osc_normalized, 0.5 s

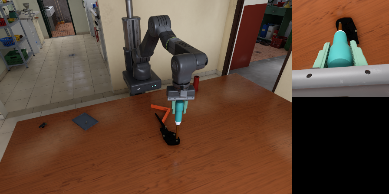R 757 -48 216, -1 0 -100, -32 -95 0, 37. Base. Camera 1305 -374 703, -80 25 -55, 33 94 -4

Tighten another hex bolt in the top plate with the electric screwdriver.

[-0.118, 0.017, 0.055, 0.001, 0.004, -0.121, 0.97, 0.000, 0.000, 0.000]
